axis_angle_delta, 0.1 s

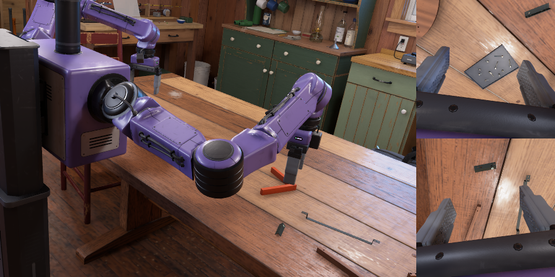R 389 -517 183, 1 0 -100, 93 38 0, 88. L 470 219 182, 0 0 -100, -50 87 0, 94. Base. Camera -475 -987 639, 69 62 -38, 70 -71 12

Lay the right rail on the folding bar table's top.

right position: 0.1 0.1 -2.0; gripper: 7.5
left position: 0.0 0.0 0.0
